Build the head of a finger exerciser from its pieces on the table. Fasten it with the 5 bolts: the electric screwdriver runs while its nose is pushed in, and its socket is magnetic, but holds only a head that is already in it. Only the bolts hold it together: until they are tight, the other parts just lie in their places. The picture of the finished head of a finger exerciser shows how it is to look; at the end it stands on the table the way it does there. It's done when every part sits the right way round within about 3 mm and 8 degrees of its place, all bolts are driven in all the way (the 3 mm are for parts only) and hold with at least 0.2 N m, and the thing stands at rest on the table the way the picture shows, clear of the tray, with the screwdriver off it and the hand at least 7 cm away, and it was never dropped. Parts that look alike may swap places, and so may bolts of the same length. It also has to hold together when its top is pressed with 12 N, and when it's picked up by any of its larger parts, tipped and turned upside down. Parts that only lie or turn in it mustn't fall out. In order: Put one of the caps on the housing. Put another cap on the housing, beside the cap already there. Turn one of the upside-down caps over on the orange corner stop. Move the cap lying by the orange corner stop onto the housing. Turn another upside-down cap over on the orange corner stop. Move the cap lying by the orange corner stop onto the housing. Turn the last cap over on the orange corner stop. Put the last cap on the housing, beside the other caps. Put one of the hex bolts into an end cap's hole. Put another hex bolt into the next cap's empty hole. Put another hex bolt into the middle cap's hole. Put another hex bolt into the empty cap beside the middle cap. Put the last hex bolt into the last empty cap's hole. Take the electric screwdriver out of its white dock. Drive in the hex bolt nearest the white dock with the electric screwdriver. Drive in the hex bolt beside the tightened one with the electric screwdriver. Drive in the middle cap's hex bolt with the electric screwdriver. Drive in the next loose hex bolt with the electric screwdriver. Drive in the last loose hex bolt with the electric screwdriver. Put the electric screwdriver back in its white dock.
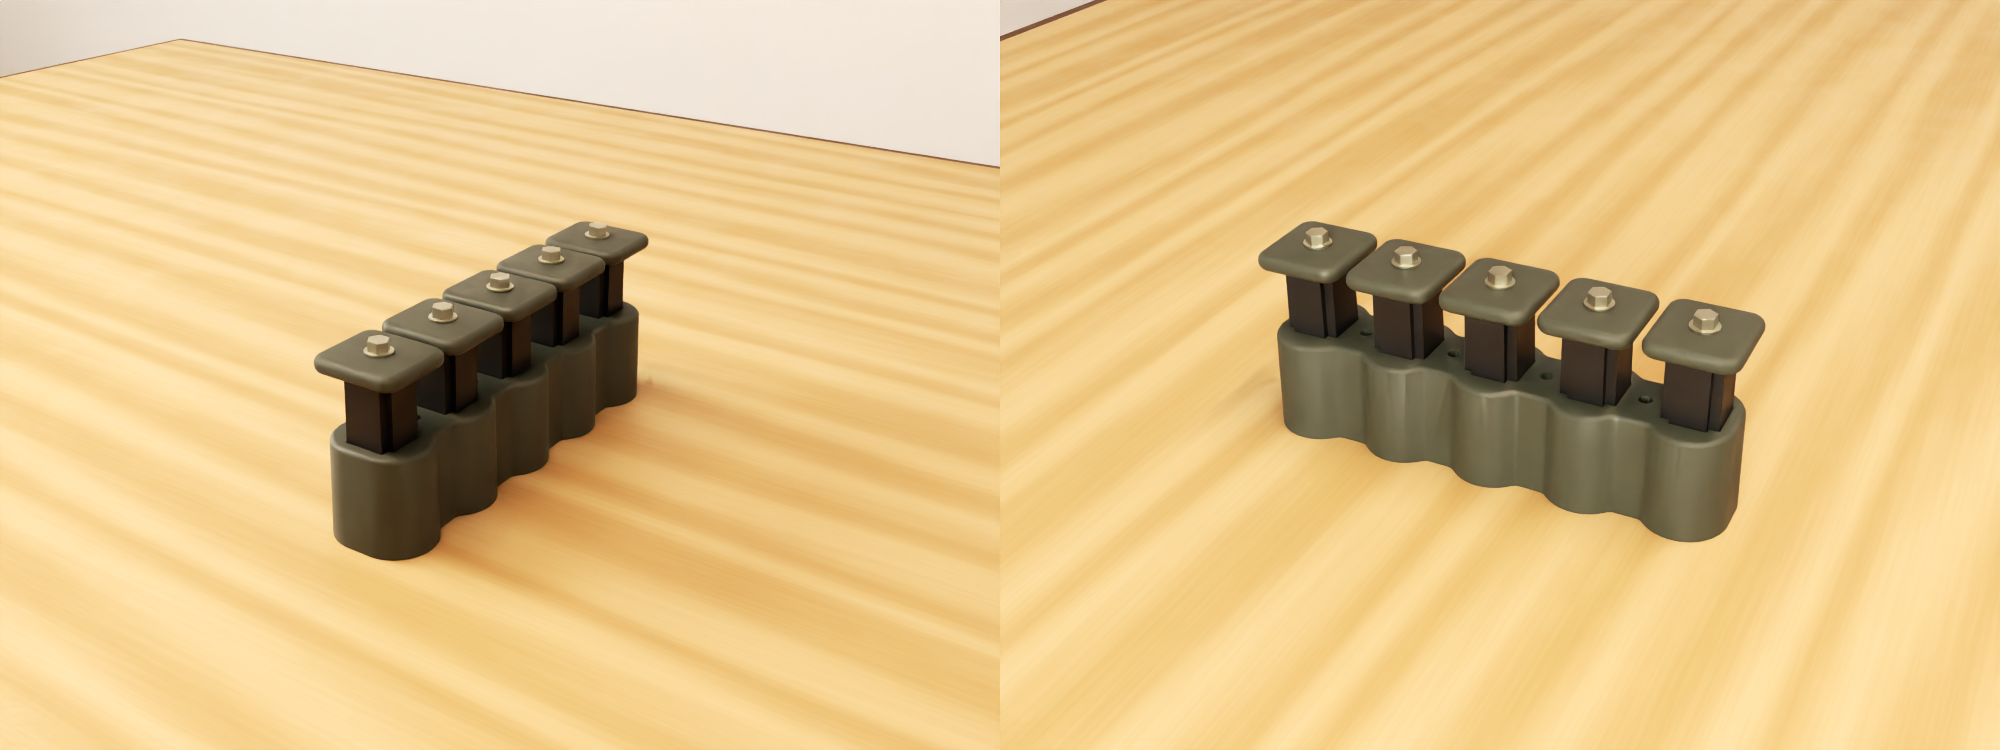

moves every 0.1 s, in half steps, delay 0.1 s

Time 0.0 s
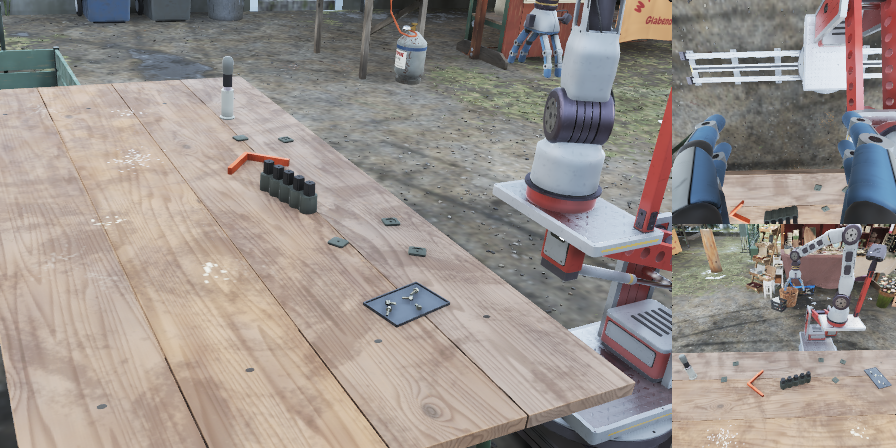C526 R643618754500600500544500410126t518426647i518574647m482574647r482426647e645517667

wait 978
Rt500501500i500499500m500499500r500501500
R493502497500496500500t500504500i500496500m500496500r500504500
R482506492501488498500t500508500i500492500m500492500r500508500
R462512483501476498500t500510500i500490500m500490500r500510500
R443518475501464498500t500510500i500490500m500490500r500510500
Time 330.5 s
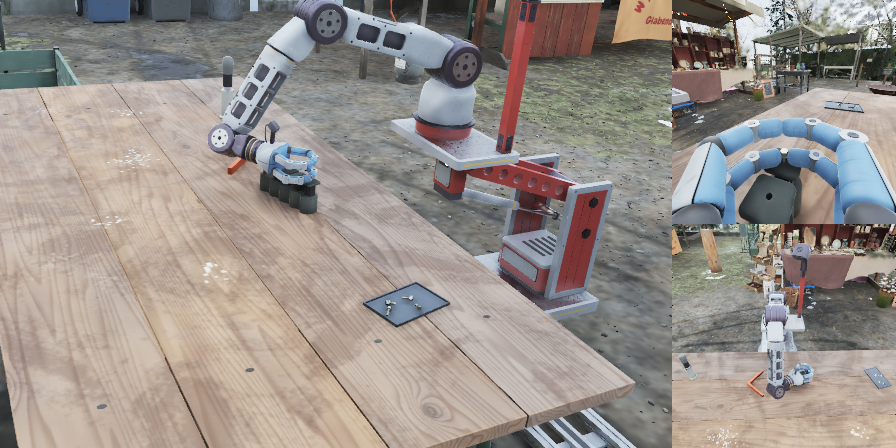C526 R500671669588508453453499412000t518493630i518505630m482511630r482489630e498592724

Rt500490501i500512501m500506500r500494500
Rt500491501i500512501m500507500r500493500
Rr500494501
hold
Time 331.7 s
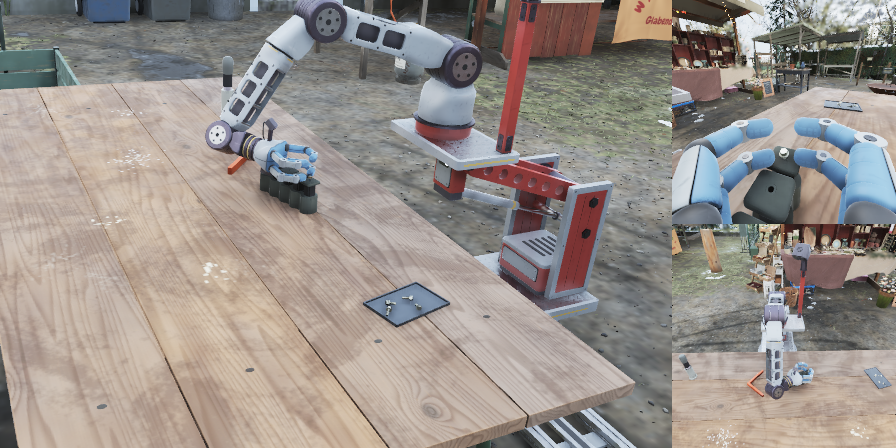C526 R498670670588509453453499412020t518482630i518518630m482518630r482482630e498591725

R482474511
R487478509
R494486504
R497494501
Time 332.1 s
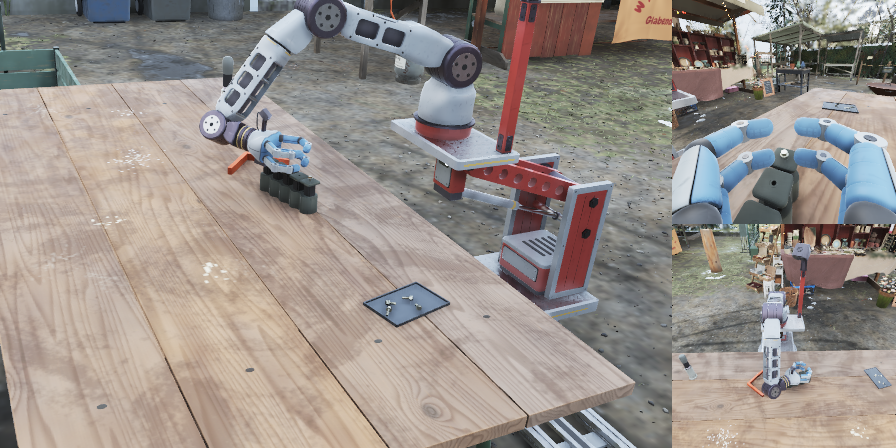C526 R494665672588509453453499412020t518482630i518518630m482518630r482482630e498589727

hold
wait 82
R500498500
R498494499
R498488499
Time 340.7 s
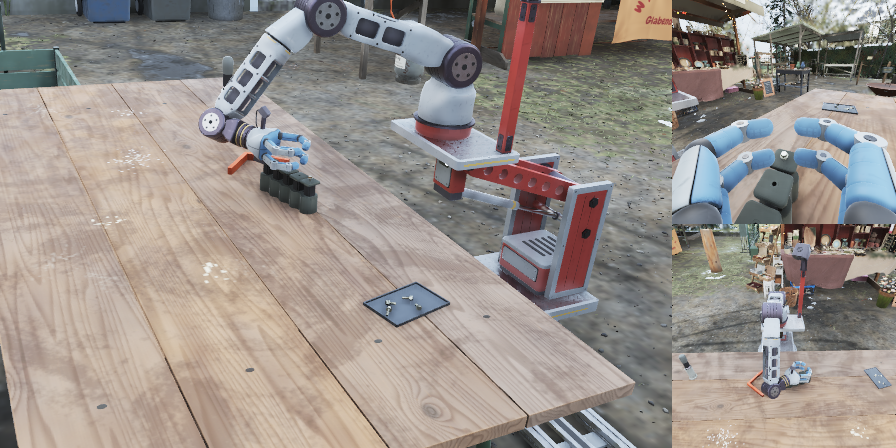C526 R494664672588509453453499412020t518482630i518518630m482518630r482482630e498588727

R500482500
R499480502
R499482502
R499488502
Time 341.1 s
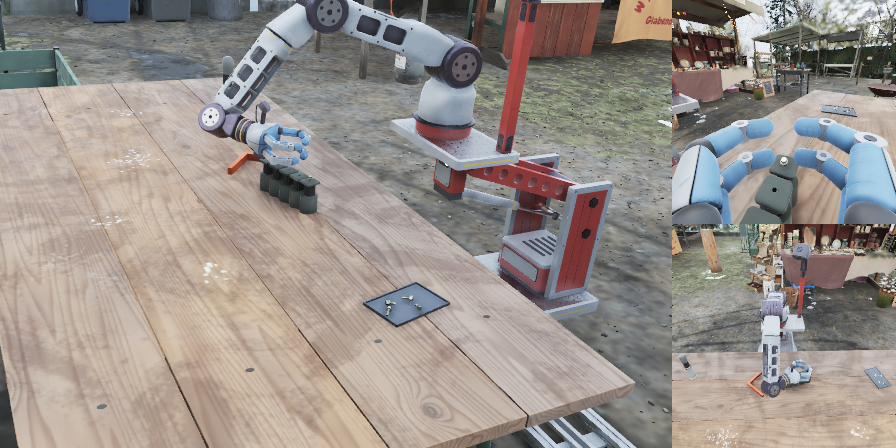C526 R493660673588509453453499412020t518482630i518518630m482518630r482482630e499586728

R502494501
hold
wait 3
B500505500
B500518499
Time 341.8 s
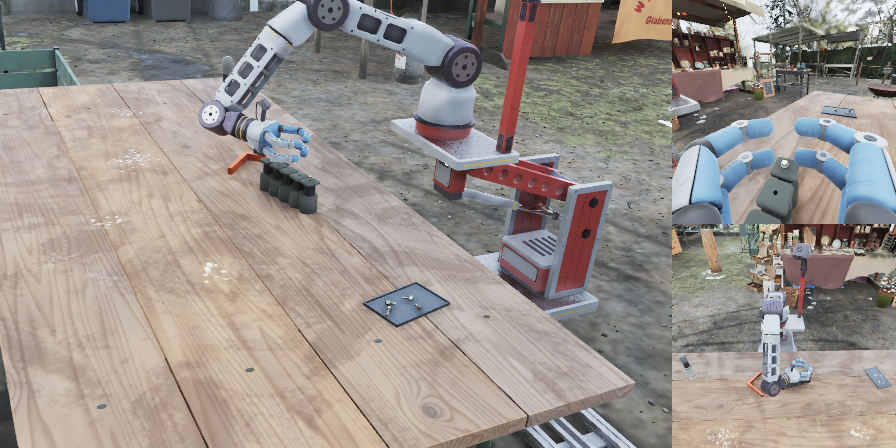C526 R494659673588509453453499412020t518482630i518518630m482518630r482482630e499585728

B500535499
B500549499
B500555499
B500552498
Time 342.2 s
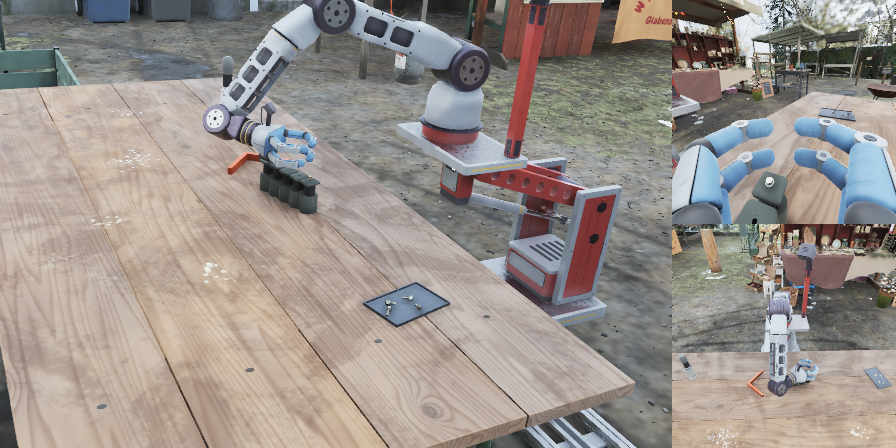C526 R499659662588509453453499412020t518482630i518518630m482518630r482482630e504585718

B500542498
B500527499
hold
hold
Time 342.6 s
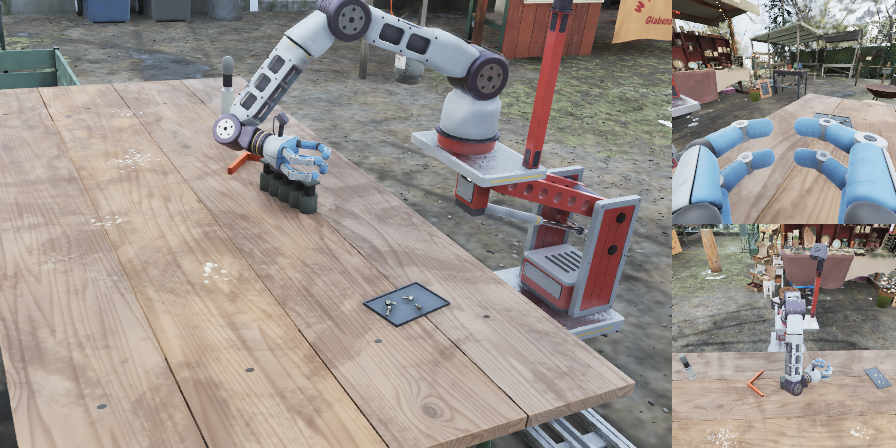C526 R506659647588509453452499412020t518482630i518518630m482518630r482482630e512585702

hold
hold
hold
hold
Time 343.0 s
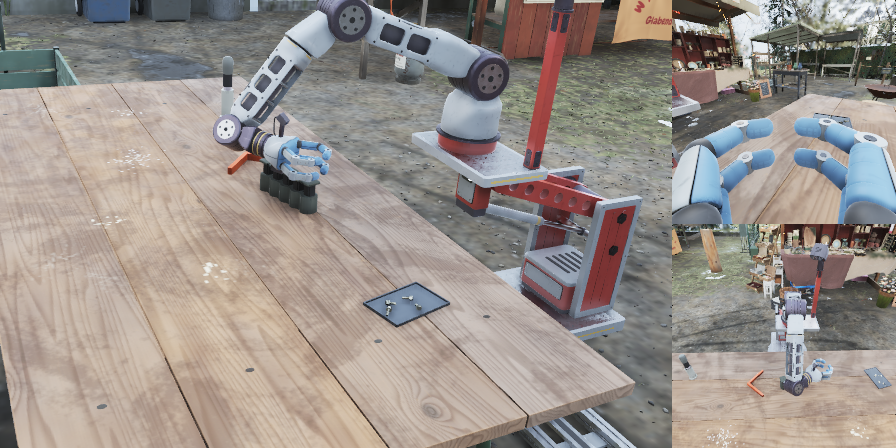C526 R506659647588509453452499412020t518482630i518518630m482518630r482482630e512585702

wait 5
Rt500501500i500499500m500499500r500501500
R505500494501500503500
R512502483503498508500t500504498i500494497m500494497r500506497
R525502465508496517500t500508496i500488494m500488494r500512494
R535502446513496524500t500510495i500485492m500485492r500515492
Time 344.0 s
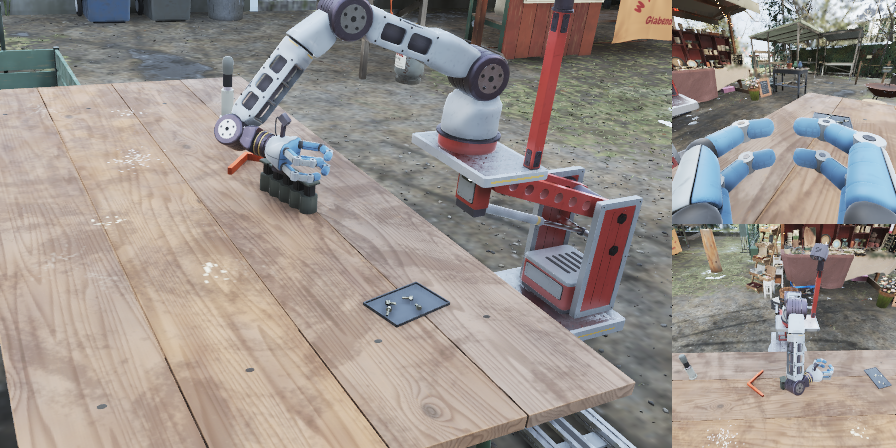C526 R507659646587512453453499412017t518484630i518517630m482517630r482484630e513584701

R546504427516496532500t500498502i500503503m500503503r500497503
R549512417518494537500r500492505
R553516412519492539500
R555518413521494540500
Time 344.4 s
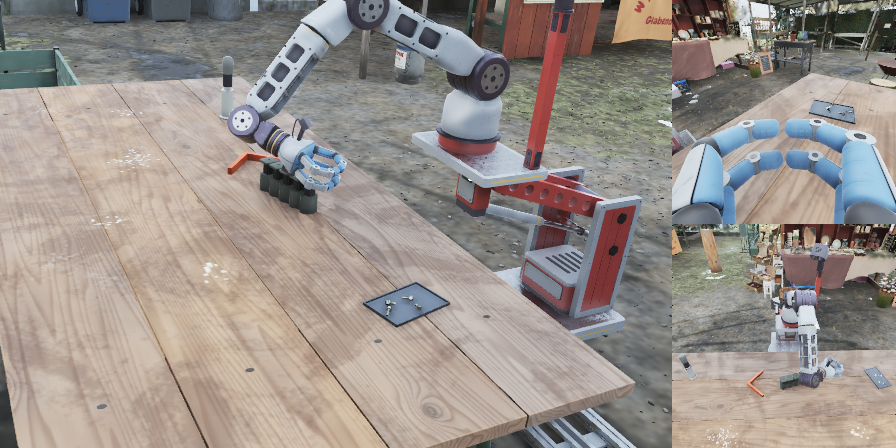C526 R517662630584537460457499410012t518486630i518513630m482513630r482487630e525573690

R556520414519494541500
R556520414519494541500
R556524414519494541500
R555528413517494540500
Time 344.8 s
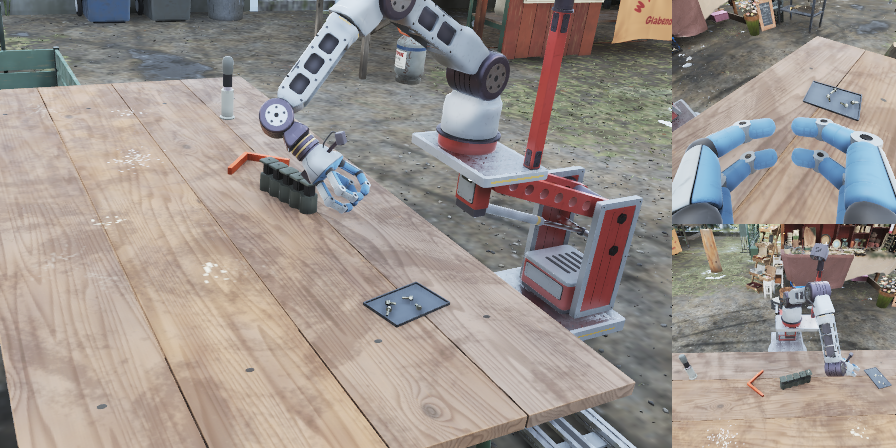C526 R527667615573561469461500408015t518484631i518516631m482515631r482485630e535567681

R553534412516492542500
R553538412516492542500
R552538414514494542500
R550536419514494542500
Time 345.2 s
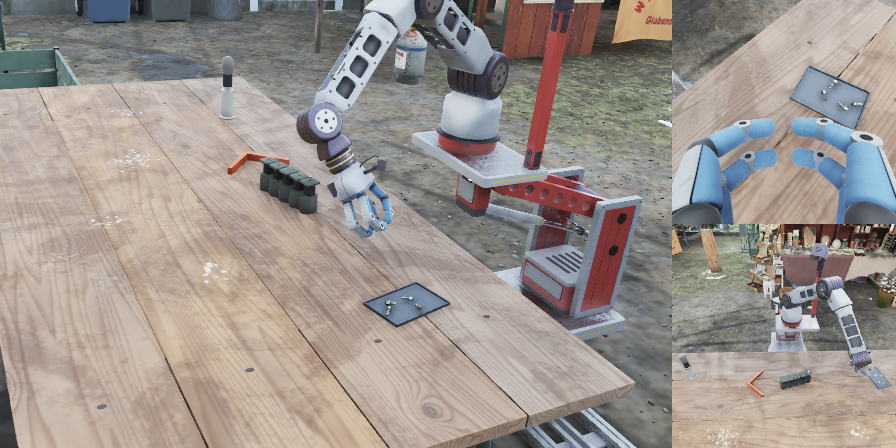C526 R538674598553583481467500406015t518484631i518516631m482516631r482485630e550565669

R549534421513494543500
R549540421512492541500
R546542427510494537500
R542542436509494533500
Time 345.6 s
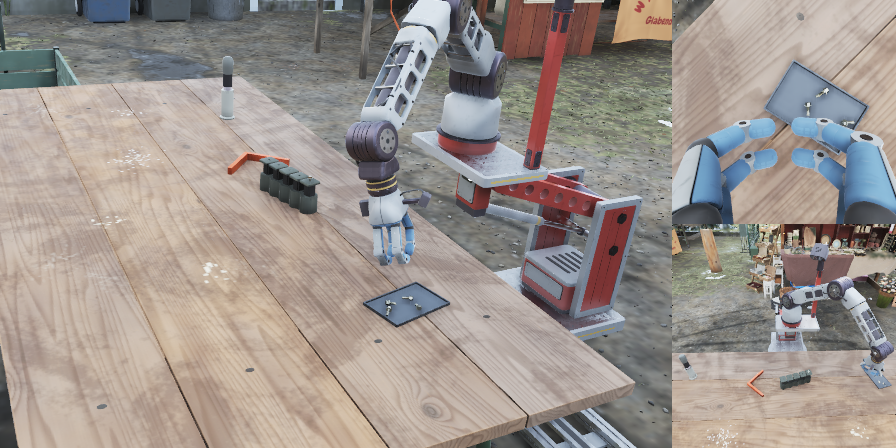C526 R547682582528596492471500404015t518484631i518516631m482516631r482485630e564570658

R534530454506496525500
R523524469503498517500
R511510485500500509500
hold
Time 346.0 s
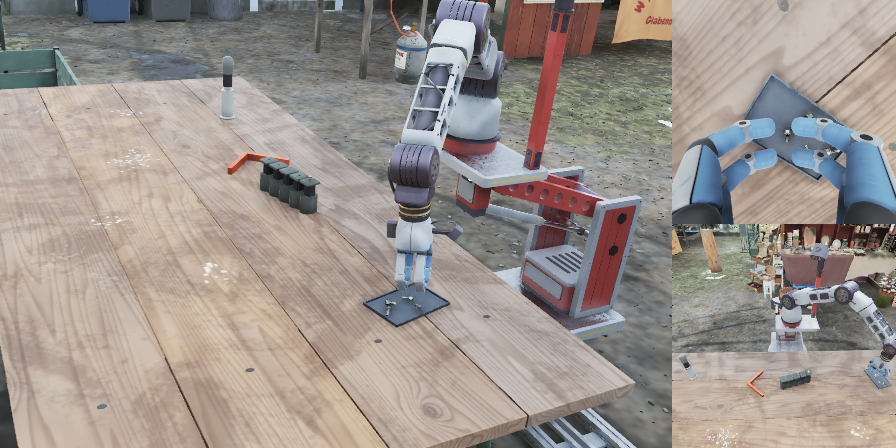C526 R554689572510599497474500403015t518484631i518516631m482516631r482485630e573577650

hold
hold
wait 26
R501502498
R503506499
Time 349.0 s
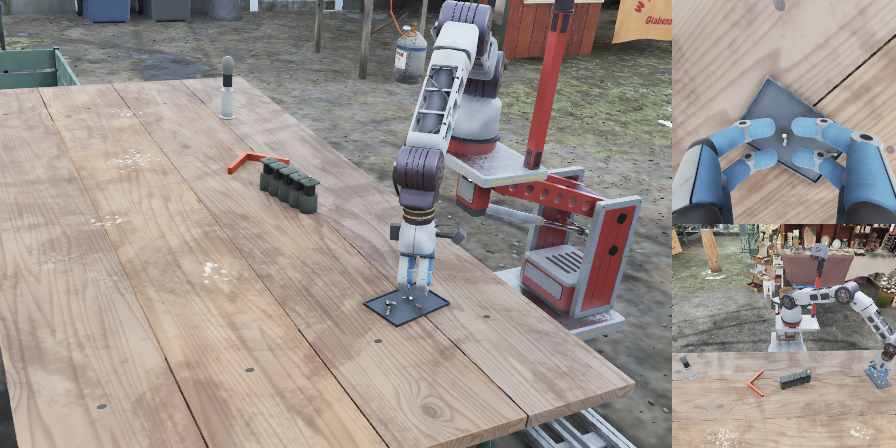C526 R554689571509600497474500403015t518484631i518516631m482516631r482485630e574578649

R505514498502502501500
R508518497502504501500
R511522496
R508520497500502500500
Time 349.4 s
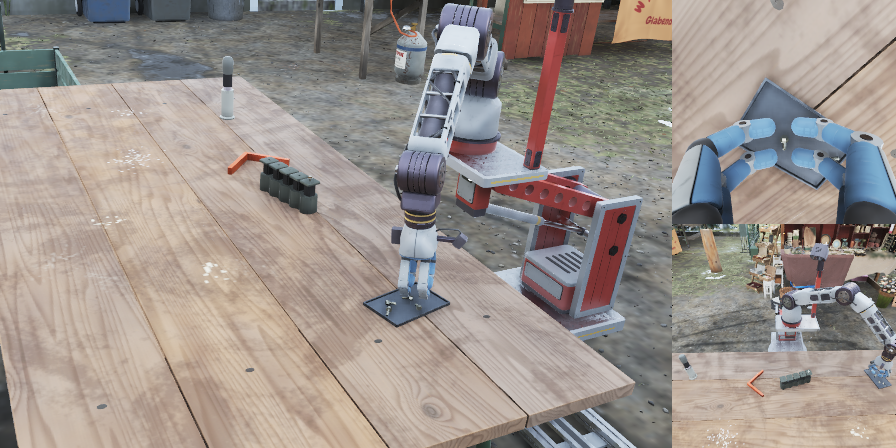C526 R555692570508600498473500404015t518484631i518516631m482516631r482485630e574579648

R505518498500502500500
R503514499
R502510501
hold
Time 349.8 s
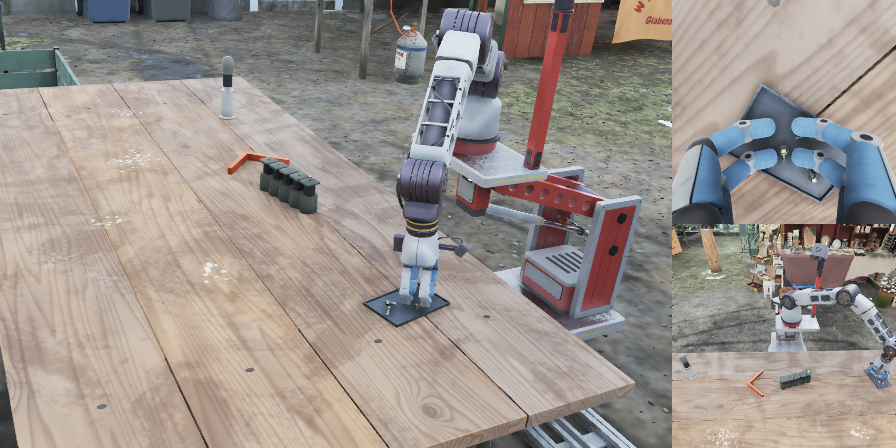C526 R556695570508600498472500404015t518484631i518516631m482516631r482485630e575582647

R500502500
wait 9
R502500501
Rt500502500i500499500m500499500r500501500
R502500501t500505500i500495500m500495500r500504500
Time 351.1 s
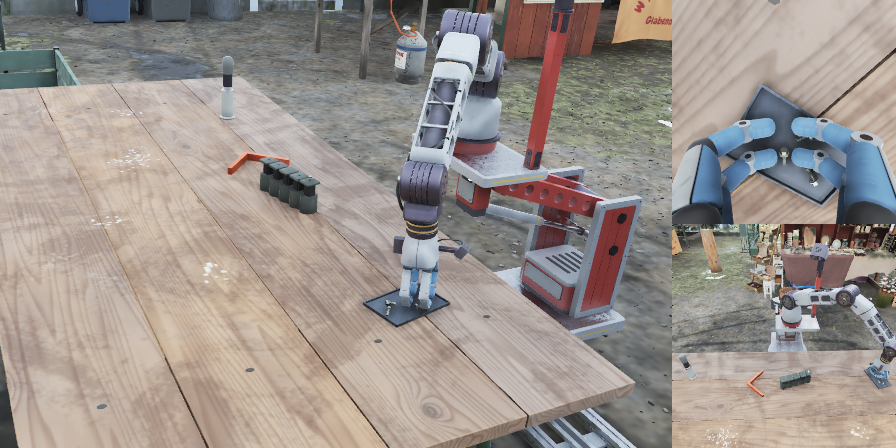C526 R556696570508600498472500404015t518484631i518516631m482516631r482485630e575582647

Rt500505500r500505500
Rt500504500i500495500m500495500r500505500
Rt500503500i500495500m500495500r500505500
Rt500503500i500495500m500499500r500499500
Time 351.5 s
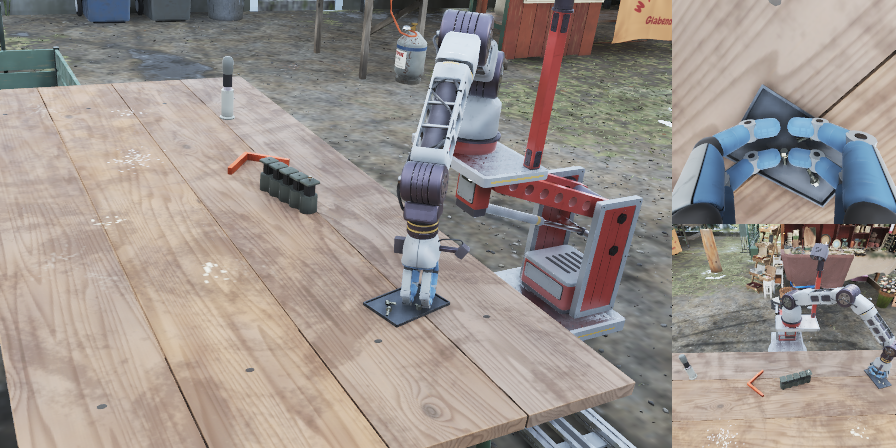C526 R557696570508600498472500404006t518489631i518511631m482511631r482488630e575582647

Rt500504500i500495500m500500499r500499500
Rt500504500i500496500
Rt500499500i500499499m500498499r500501499
Rt500501498i500496497m500495498r500505498
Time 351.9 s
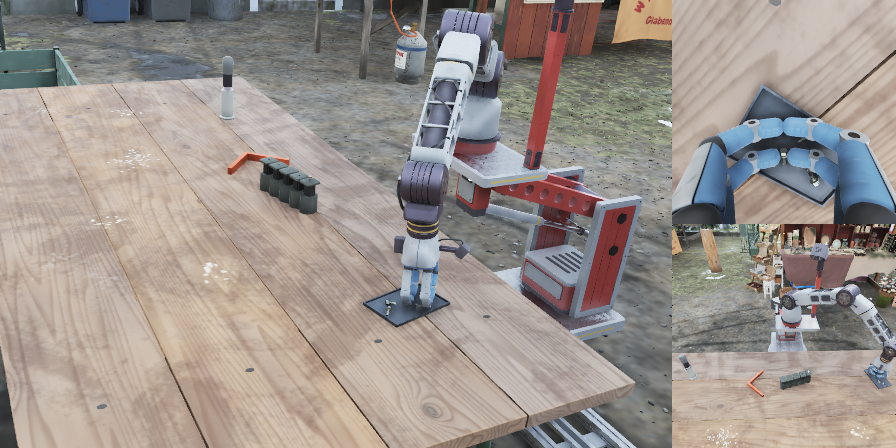C526 R557696570508600498472500404000t518493631i518507631m482511631r482488631e575582647

Rt500502497i500494495m500492496r500507496
Ri500494496
hold
Rr500507497
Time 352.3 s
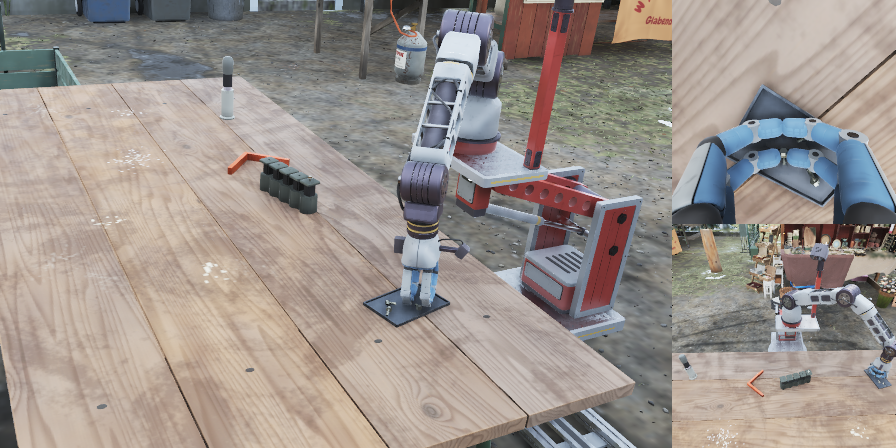C526 R557696570508600498472500404000t518493630i518505629m482510631r482488630e575582647

hold
R500498500
hold
R500494500
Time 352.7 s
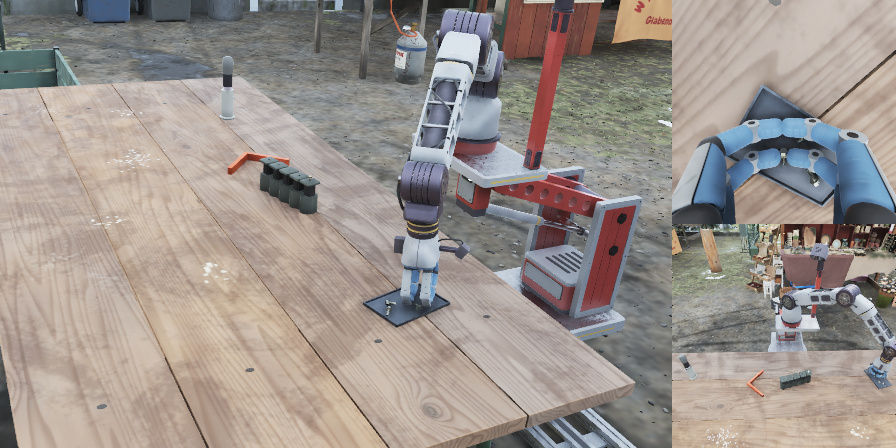C526 R557696570508600498472500404000t518493630i518505629m482510631r482488631e575582647

R500490500
R500484500
R500480500
R500476500
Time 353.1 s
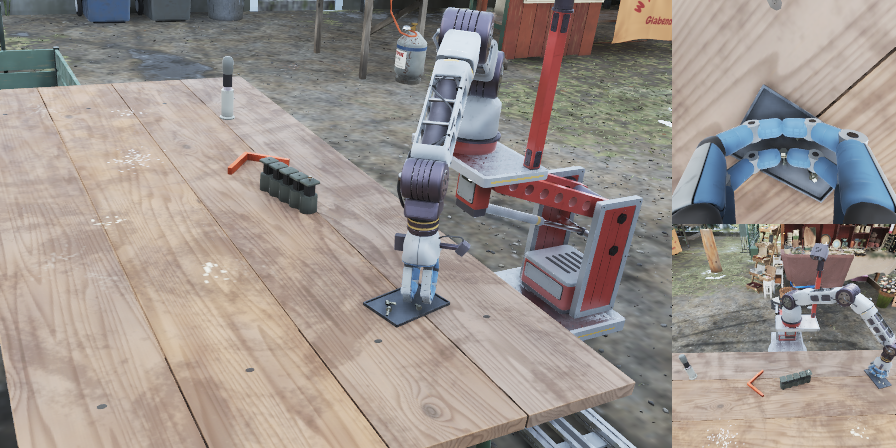C526 R557694570508600498472500404000t518493630i518505629m482510631r482488631e575581647

R500476500
R500482500
R500490500
hold
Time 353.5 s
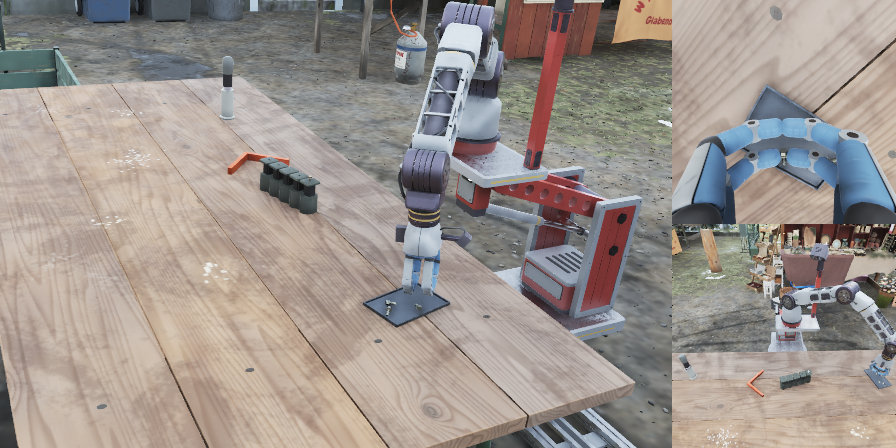C526 R557689570508600498472500404000t518493630i518505629m482510631r482488631e575578649

R500498500
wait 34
R499498502
R495494506499502497500
R488488517497506492500
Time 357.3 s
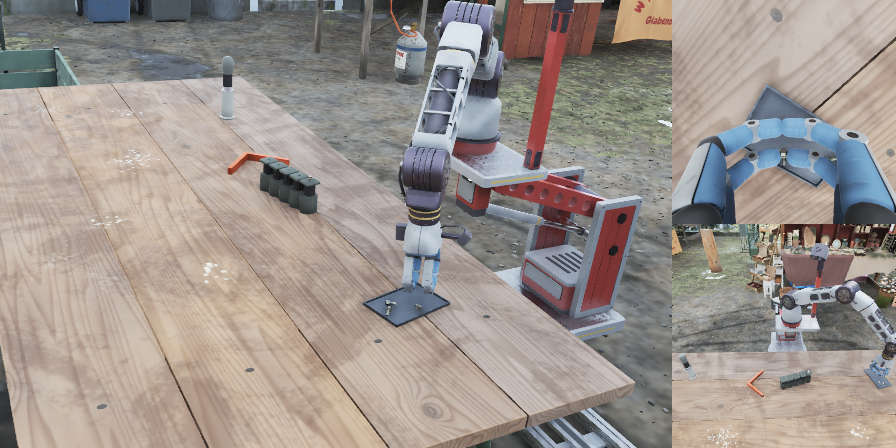C526 R557689570508600498472500404000t518493630i518505629m482510631r482488631e575577649

R481482533497510488500
R474476548494512484500
R466470557493516481500
R460468559492518479500
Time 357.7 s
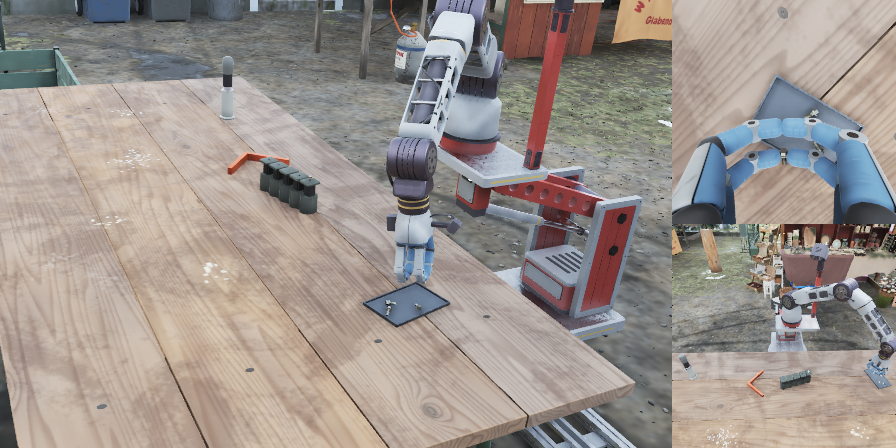C526 R553686576516599494466500406000t518493630i518505629m482510631r482488631e571572653

R458472560492516479500
R458474560491516481500
R460476559491516481500
R462478560489516480500
